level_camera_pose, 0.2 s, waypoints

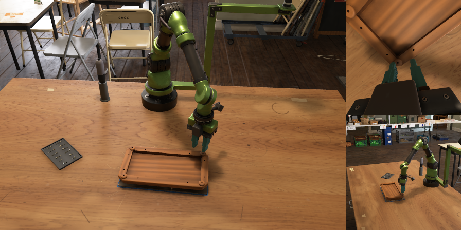R 108 754 787, -2 100 -2, -83 0 56, 31. Camera 830, 1 61 79, 100 -1 0
R527689447498600498417500556031

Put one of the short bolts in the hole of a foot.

R517685453492599492412497547027
